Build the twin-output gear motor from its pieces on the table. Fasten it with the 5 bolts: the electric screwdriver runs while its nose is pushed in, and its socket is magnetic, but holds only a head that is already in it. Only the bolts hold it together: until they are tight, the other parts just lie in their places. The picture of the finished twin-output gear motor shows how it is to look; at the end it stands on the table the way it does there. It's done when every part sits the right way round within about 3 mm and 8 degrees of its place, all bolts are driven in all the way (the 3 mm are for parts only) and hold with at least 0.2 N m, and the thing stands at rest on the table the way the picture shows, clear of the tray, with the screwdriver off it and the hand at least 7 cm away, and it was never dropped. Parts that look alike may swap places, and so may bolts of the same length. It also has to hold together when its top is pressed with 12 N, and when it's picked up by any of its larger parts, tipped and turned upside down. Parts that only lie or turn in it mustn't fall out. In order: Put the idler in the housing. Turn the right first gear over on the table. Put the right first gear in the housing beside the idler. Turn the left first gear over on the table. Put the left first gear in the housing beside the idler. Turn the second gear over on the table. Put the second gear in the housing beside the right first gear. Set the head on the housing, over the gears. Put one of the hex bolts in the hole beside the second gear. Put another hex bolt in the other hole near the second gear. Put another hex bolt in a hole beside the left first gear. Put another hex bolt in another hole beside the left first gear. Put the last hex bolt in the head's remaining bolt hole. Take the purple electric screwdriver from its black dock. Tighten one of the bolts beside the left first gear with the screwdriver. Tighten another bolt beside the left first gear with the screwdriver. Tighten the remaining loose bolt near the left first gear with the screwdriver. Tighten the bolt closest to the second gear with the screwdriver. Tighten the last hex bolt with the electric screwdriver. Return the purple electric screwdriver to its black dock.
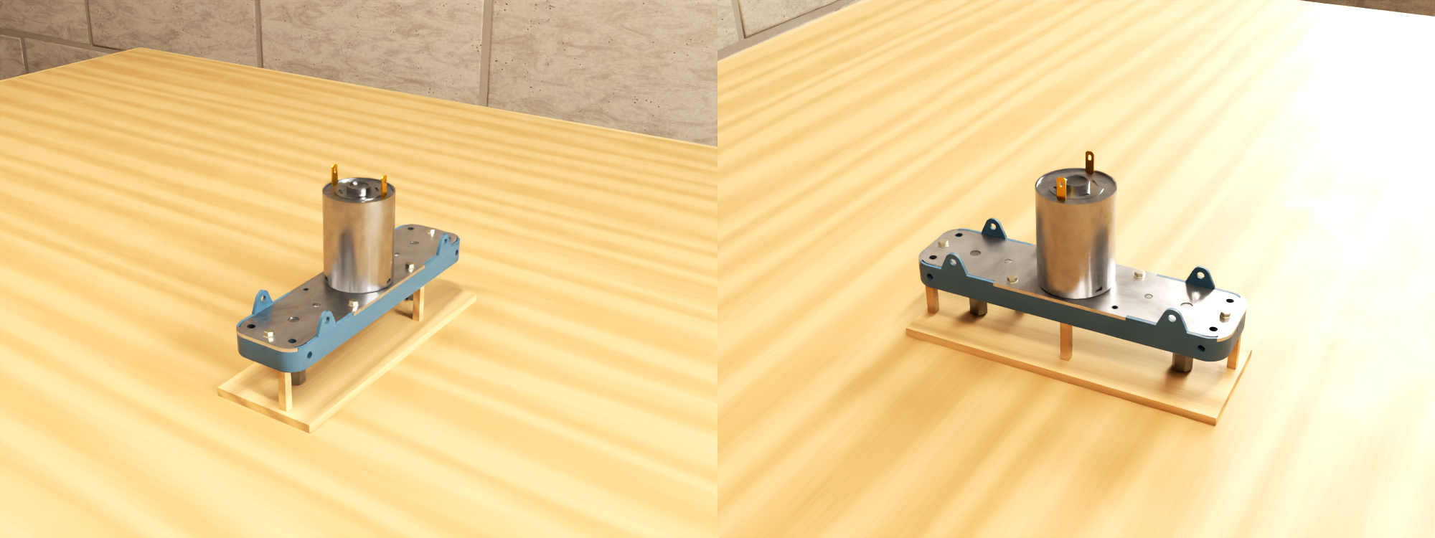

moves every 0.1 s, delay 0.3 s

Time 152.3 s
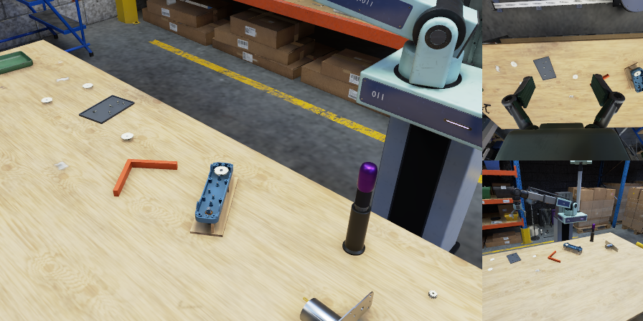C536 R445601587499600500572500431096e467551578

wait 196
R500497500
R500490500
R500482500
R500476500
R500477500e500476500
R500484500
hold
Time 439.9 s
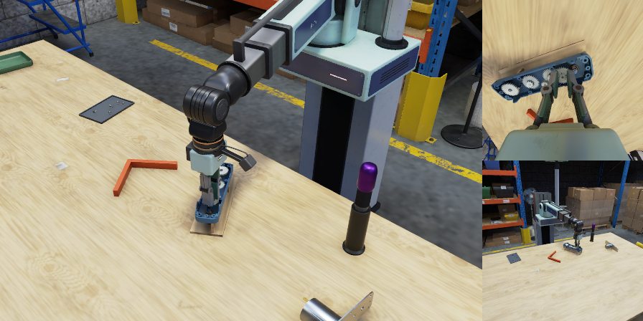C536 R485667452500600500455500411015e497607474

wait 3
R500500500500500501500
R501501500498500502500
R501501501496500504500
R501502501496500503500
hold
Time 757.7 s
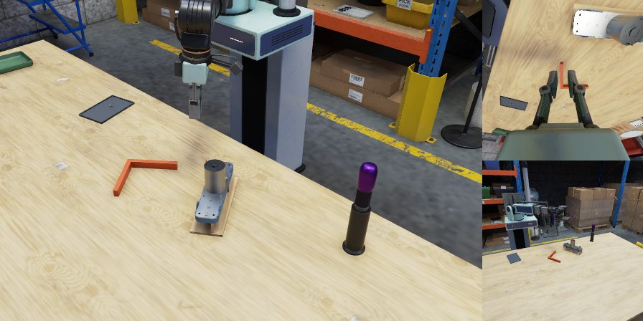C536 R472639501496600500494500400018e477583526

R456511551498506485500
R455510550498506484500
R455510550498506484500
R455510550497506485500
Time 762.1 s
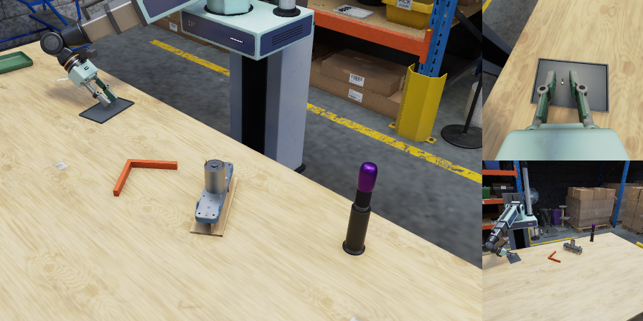C536 R399676582569566470460500408024e382631606

R499505501
R500504501
R500503500
R500503500
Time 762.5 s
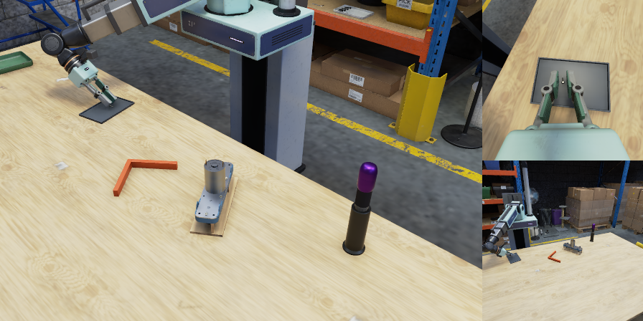C536 R399677582569566469459500409014e382632607

R500503500
R500503500
R500500500
hold
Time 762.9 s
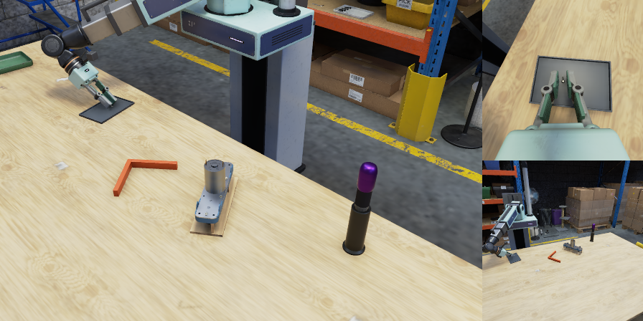C536 R399678582569566469459500409014e382633607

hold
hold
hold
hold
R500500500500500500486
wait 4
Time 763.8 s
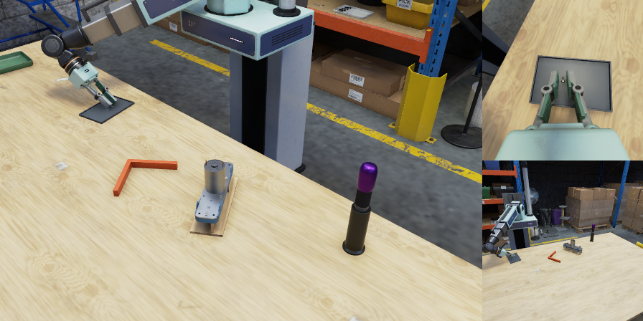C536 R399678582569566469459500409014e382633607

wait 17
R500497500
R500493499
R505488496500498501500
R511484491501495503500
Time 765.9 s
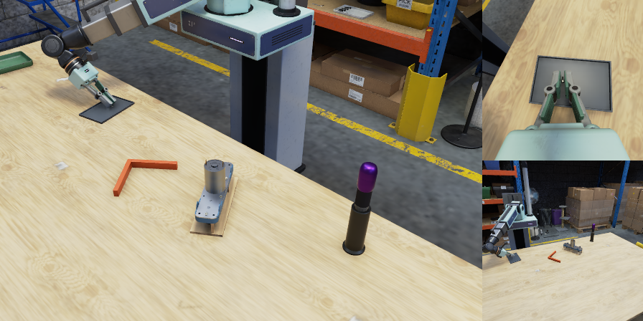C536 R399678582569566469459500409006e382633607

R521482483502489507500
R532482475503484510500
R542486466503480513500
R548490461503477515500
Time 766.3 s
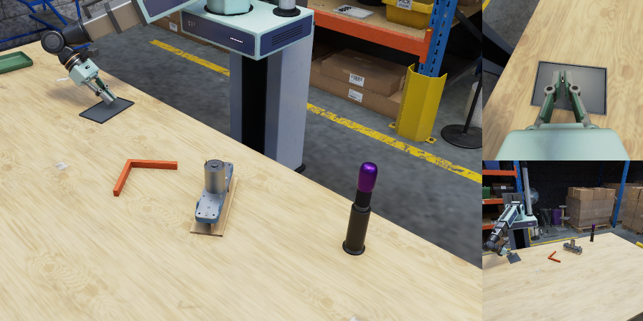C536 R401674581568567472462500407006e383629605

R551492459502475517500
R552492458500474518500
R552492458499474517500
R551493458498474517500
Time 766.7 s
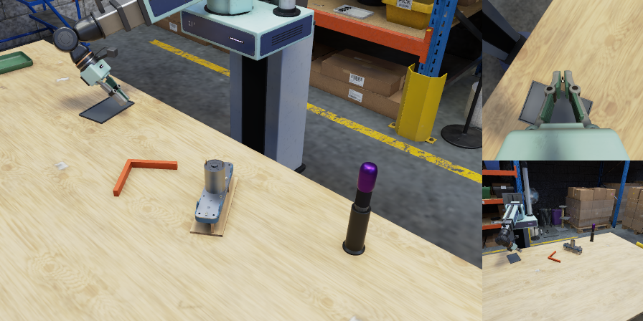C536 R415670569561578491486500401006e398620589

R551494457496475517500
R551494457495475517500
R551493457493474516500
R549493456492474516500
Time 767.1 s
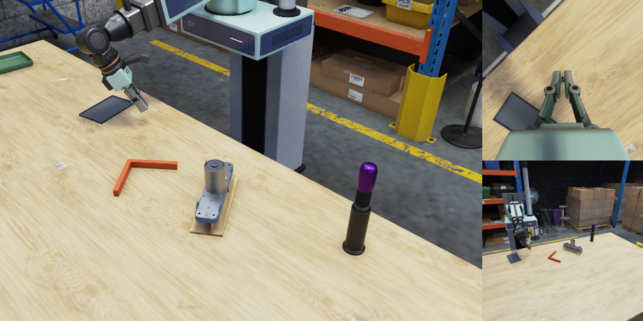C536 R432667554544590507517500401006e421612570

R549493455491474515500
R550494455490474514500
R552494454489474513500
R553493455488474513500
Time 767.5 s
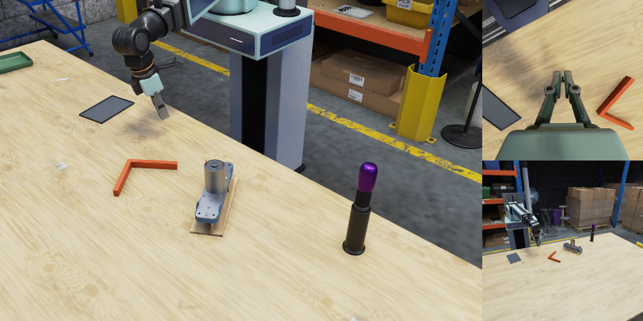C536 R449665539522597511546500411006e445607557

R553492454487474512500
R552491453486474511500
R552490453485474509500
R552491453484474508500
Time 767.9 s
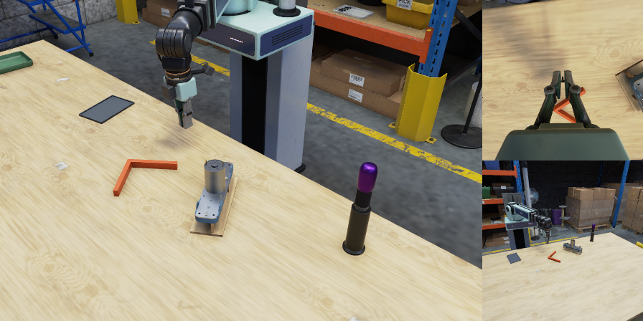C536 R467663524503600503571500429006e467603547

R552491453484474507500
R551492453484475506500
R545495457485478505500
R537499462487482503500
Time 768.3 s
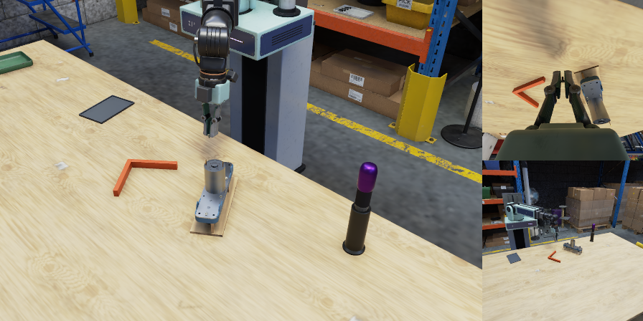C536 R487659506493598482591499458006e491601541

R524503472491487501500
R513504481
R505504489498497500500
R502502495499499500500
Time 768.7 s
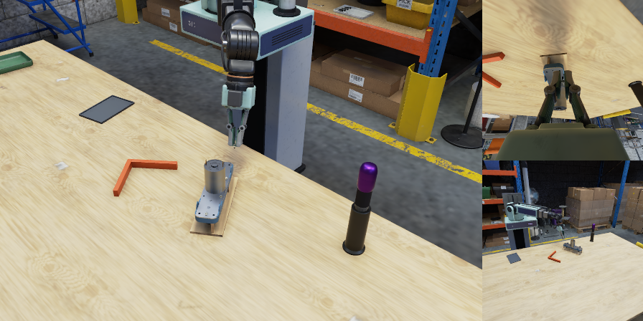C536 R499658493493594467598500478006e500601537

hold
hold
hold
hold
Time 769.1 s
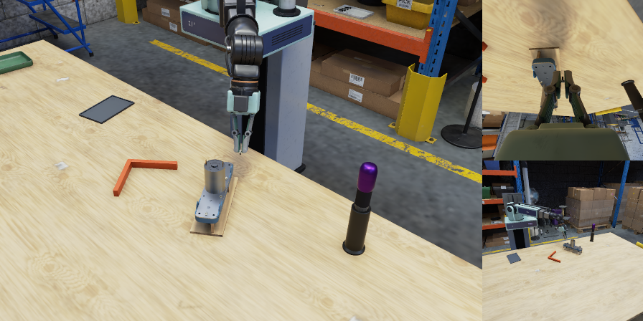C536 R502659490494593464598499482006e502603535

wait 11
R498501500
R494502501
R488505501
R481508502
R477510503
R476512503501500501500
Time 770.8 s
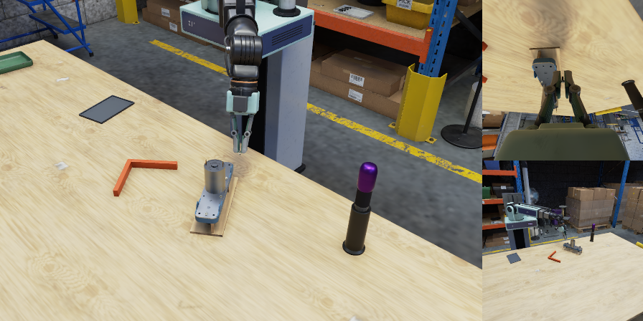C536 R501659490495593464598499482006e501603535

R480513503
R487512501
R494510501
hold
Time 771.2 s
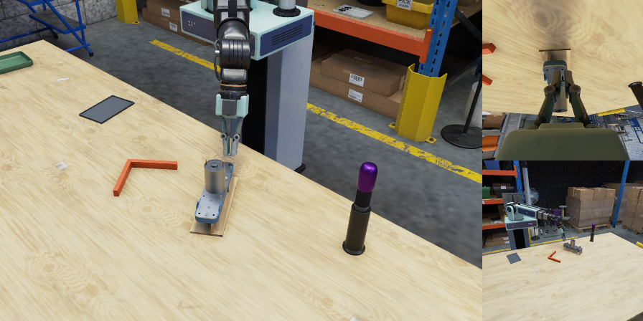C536 R494662490495593464598499483006e496606536

hold
R500501500
hold
hold
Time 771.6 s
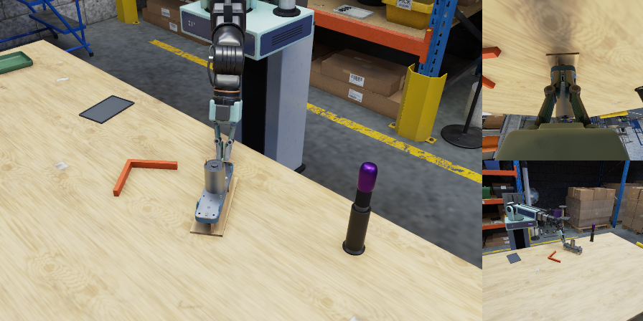C536 R491666491494593465598500483006e493609536

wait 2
R500501500499500499500
R500502500499500498500
R500503500
R500503500
R500503500
R500500500
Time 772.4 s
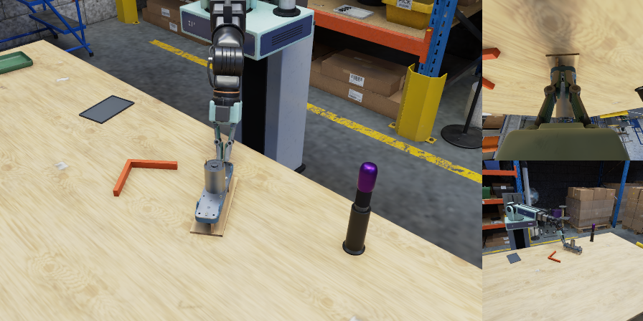C536 R491667491495593464598499483006e493609536

hold
hold
hold
hold
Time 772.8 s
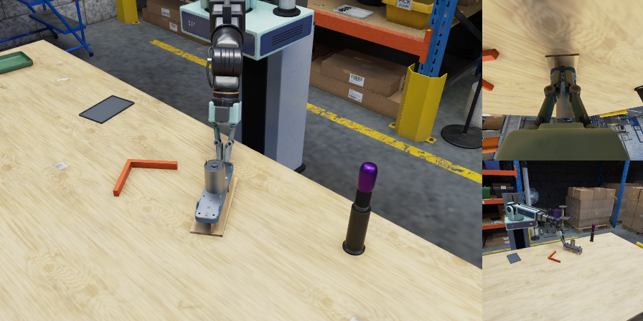C536 R491667491495593464598498483006e493610536

hold
hold
R500501500
hold
R500502500
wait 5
R501502500
R500502499
hold
R499501499
R499501500
R499502500
R499502501
R500502501
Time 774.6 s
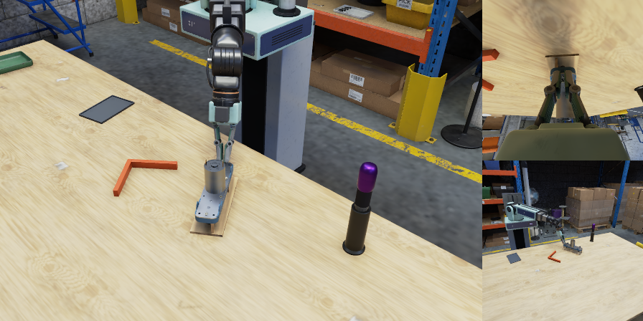C536 R491667491495593464598498483006e493610536

R500502502
R501501502
R501502501
R502502500
R501501499
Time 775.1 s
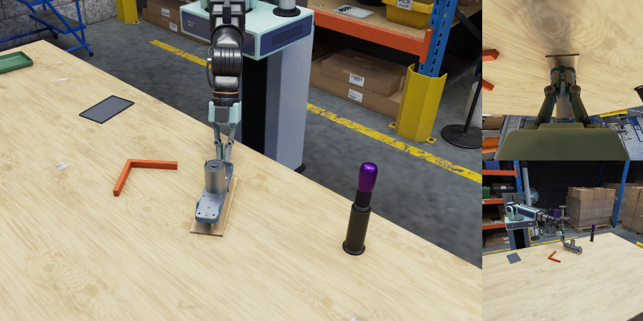C536 R491667491495593463598498483006e493610536

R500500500
R499500500
R499501500
R500502500
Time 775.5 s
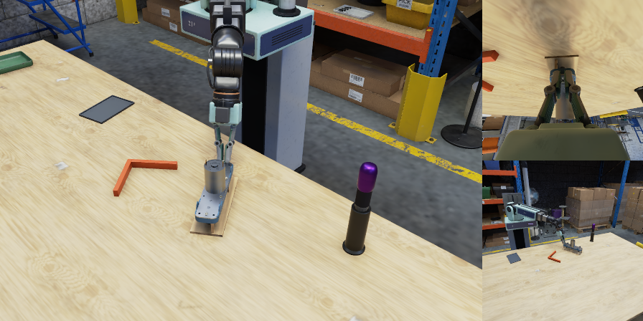C536 R491667491495593464598498482006e493610536

R500502500
R500502500
R500503500
hold
hold
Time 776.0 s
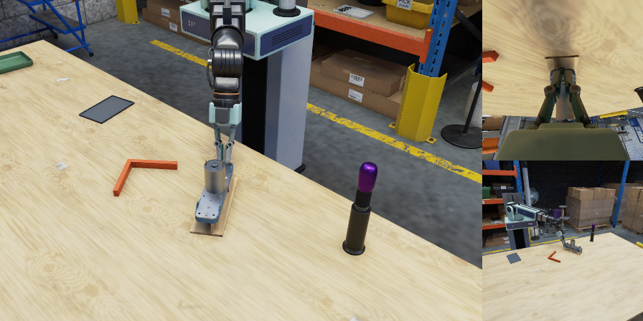C536 R491668491495593464598498483006e493610536

hold
hold
R500502500500500500500
hold
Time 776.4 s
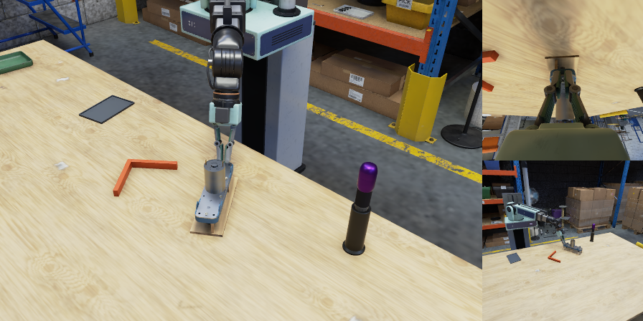C536 R491668491495593464598498483006e493610536

hold
R500502499
hold
R499501500
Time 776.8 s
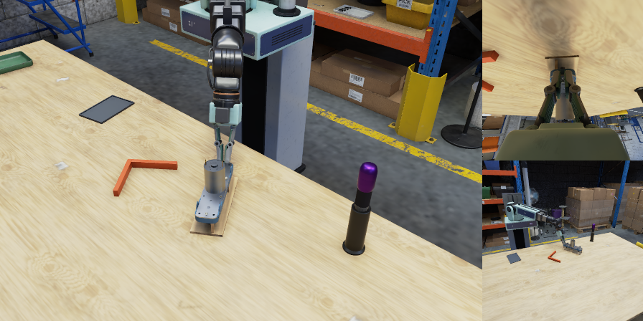C536 R491668491495593463598498483006e493610537

hold
R499502501
R500502501
R501502500
hold
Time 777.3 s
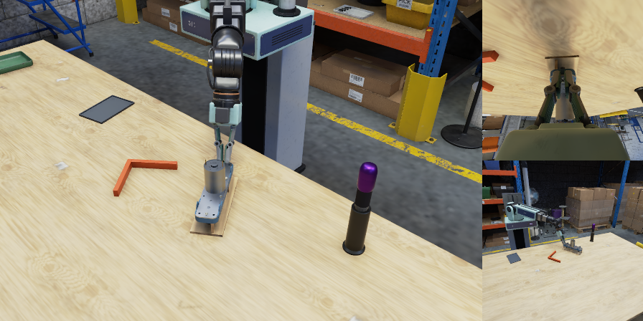C536 R491668491495593463598498483006e493610537

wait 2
R502501499
R501502498
hold
R500502498
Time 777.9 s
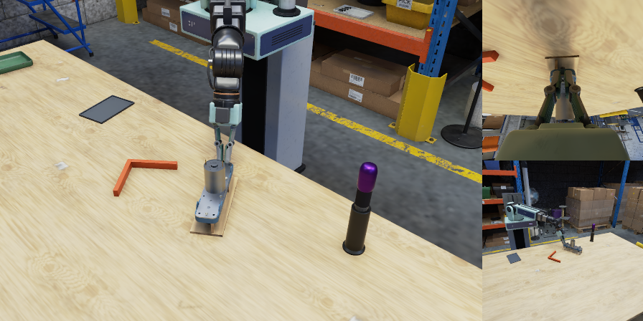C536 R491668491495593463598498483006e493610537

R499501497500500500500
R499502497
R498502497
R498502498
R497502498
R500500500500500500500
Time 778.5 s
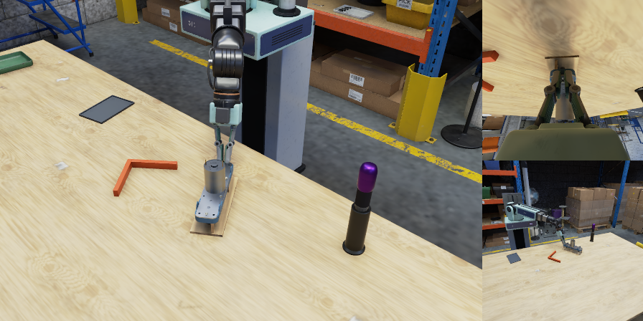C536 R491668491495593464598499482006e493610536

hold
hold
hold
hold
hold
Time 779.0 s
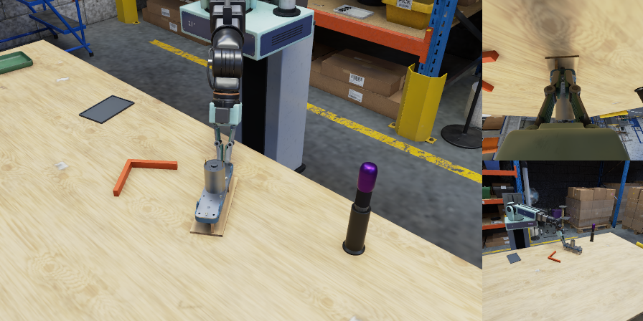C536 R491668491495593464598498482006e493610536

R500501499500500500515
R500501499500500500505
hold
R499501500
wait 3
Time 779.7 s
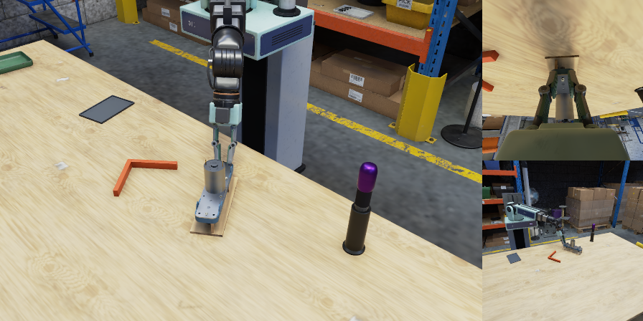C536 R491668491495593464598498482009e493610536

hold
hold
hold
hold
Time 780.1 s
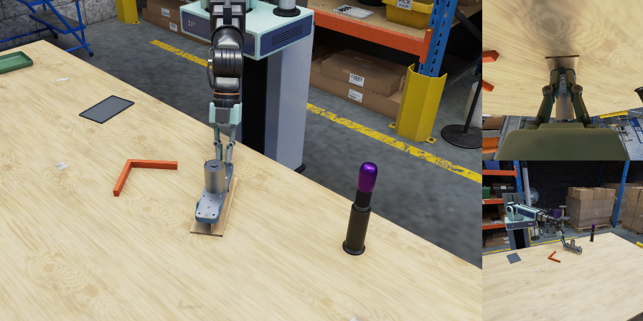C536 R491668491495593464598498482011e493610536

hold
hold
hold
hold
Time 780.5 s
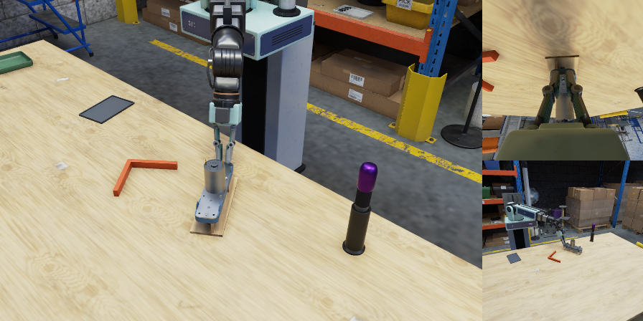C536 R491668491495593464598498483011e493610536

hold
hold
hold
hold
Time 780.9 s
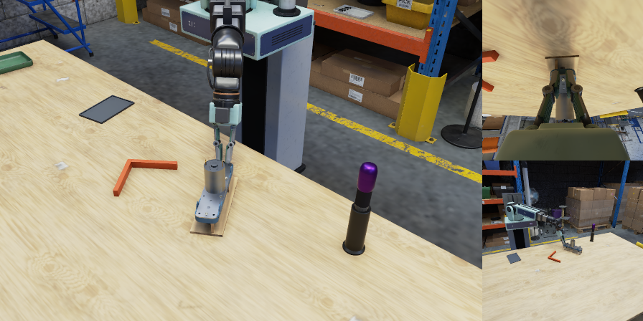C536 R491668491495593464598498483011e493610536

hold
hold
hold
hold
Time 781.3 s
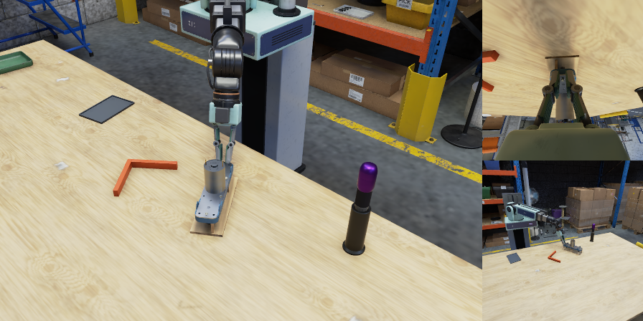C536 R491668491495593464598498483011e493610536

hold
hold
hold
hold
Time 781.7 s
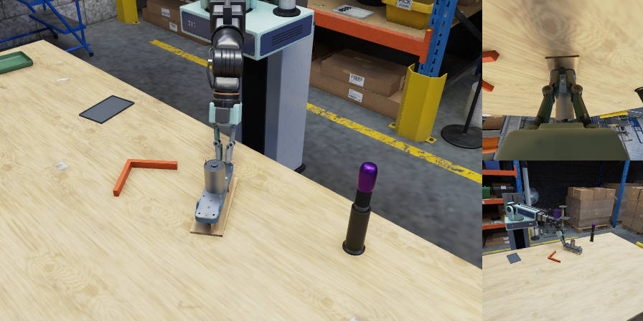C536 R491668491495593464598498483011e493610536

hold
hold
hold
hold
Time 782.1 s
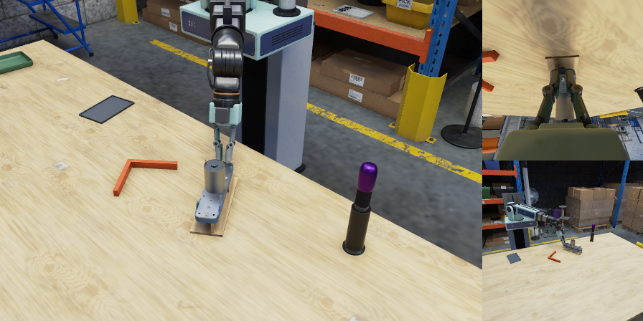C536 R491668491495593464598498482011e493610536

hold
hold
hold
hold
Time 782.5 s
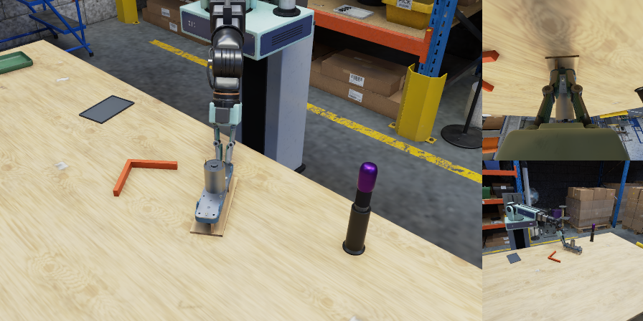C536 R491668491495593464598498482011e493610536

hold
hold
hold
hold
